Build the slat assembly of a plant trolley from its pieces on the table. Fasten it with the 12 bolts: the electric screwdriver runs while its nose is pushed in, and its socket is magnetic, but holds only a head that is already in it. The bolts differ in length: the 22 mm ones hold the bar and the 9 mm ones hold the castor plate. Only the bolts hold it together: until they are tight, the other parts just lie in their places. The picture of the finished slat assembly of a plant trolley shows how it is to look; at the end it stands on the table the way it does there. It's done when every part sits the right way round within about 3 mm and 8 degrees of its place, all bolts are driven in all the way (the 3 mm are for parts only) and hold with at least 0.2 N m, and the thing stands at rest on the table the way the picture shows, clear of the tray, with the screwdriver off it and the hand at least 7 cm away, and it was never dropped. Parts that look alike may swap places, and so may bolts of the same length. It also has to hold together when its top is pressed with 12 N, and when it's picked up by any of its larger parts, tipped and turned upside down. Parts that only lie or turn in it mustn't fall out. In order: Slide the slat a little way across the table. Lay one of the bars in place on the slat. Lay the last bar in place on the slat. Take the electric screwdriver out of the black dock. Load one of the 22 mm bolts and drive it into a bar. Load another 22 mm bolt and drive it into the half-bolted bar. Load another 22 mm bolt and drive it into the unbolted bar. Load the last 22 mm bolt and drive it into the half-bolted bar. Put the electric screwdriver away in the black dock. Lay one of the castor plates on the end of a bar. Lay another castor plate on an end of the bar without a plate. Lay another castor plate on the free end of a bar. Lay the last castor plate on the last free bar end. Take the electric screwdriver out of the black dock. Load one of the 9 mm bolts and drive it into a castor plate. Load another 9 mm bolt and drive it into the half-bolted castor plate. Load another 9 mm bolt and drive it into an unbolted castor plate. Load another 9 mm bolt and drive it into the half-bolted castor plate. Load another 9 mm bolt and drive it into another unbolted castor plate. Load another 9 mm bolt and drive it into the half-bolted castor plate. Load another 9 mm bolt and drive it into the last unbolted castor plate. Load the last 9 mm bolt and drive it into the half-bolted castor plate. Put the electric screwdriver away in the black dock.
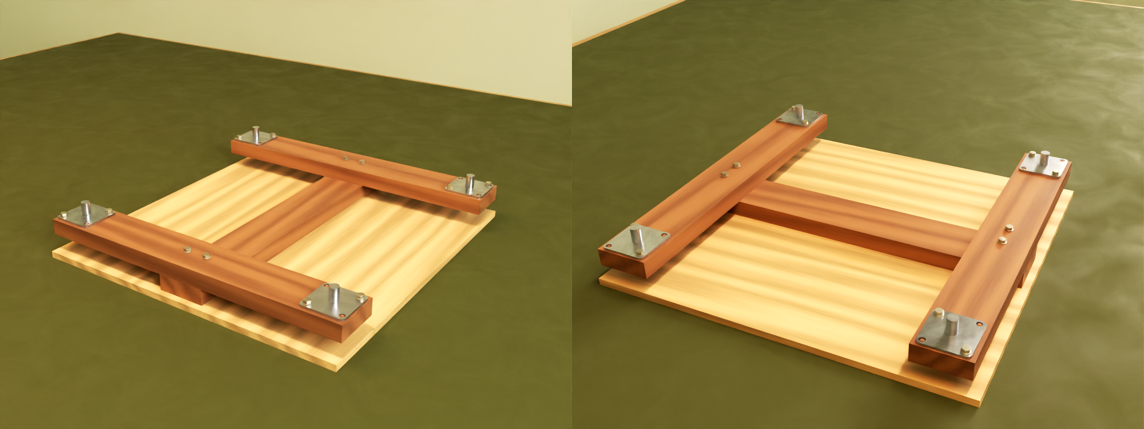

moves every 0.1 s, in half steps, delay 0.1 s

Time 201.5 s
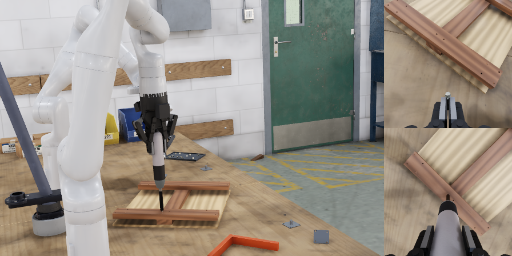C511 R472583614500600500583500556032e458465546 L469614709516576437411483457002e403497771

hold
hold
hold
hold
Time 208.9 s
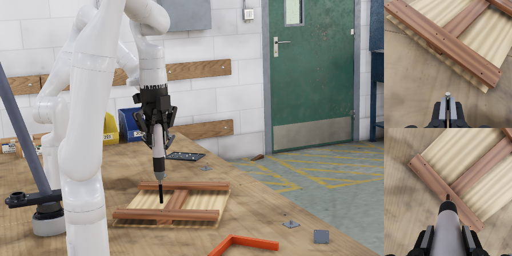C511 R472575617499600503581499558032e456464544 L469614709516576437412483457002e403497771

R515480590523526512500
R513484594525528513500
R512484598526528515500
R512484598526528515500
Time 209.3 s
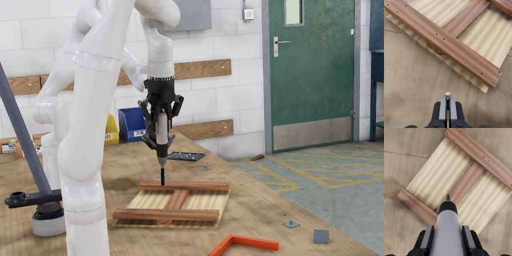C511 R475571636492598520591499541032e465467548 L469614709516576437411483457002e403497771

R514484597525528517500
R514484597525526519500
R516484597524526521500
R514486597522526520500
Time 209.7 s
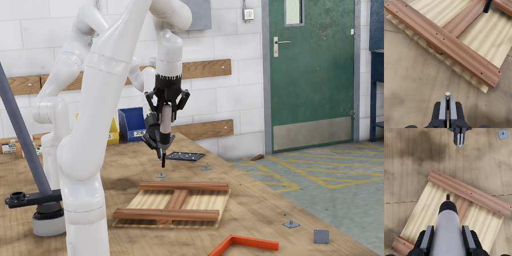C511 R479569656486591539597506522032e474471554 L469614709516576437412483457002e403497771

R510494591520522519500
R505504582519518517500
R502516559513512510500
R494522536
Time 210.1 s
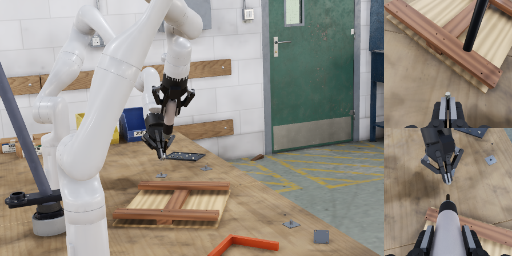C511 R481568673481583552598516509032e481475559 L469614709516576437411483457002e403497771

R493524521
R495520513502500501500
R497512507
R496504505
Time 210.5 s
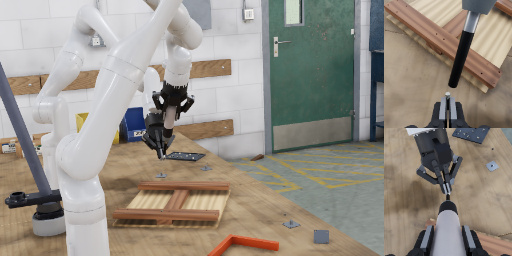C511 R480574679481582555598518508032e484478564 L469614709516576437412483457002e403497771

R497502503 L500498500
R500500500 L500500500
hold
hold
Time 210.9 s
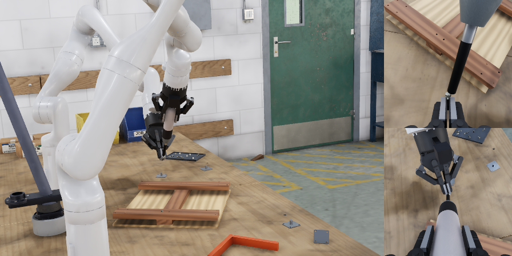C511 R479575679481582555598518508032e484478565 L469614709516576437412483457002e403497771

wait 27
L499498497
L500496496
L502494496
L501494498
